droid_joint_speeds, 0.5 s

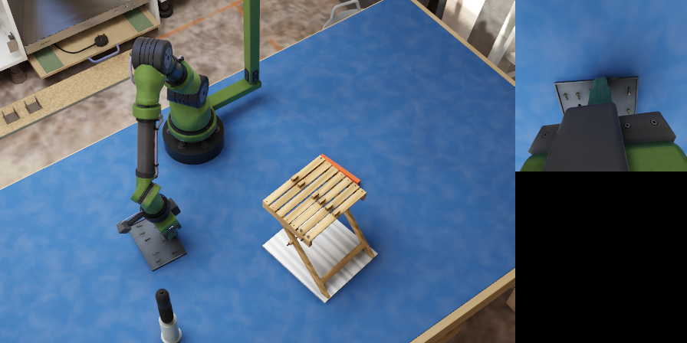R joints 54 25 7 123 -5 48 -158, 234 -211 23, 0 20 -98, 100 5 1, 0. Camera 1139 -574 1605, -48 33 -81, 57 82 0

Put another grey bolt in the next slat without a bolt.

[0.03, -0.01, -0.01, -0.07, -0.04, 0.10, -0.05, 0.84]
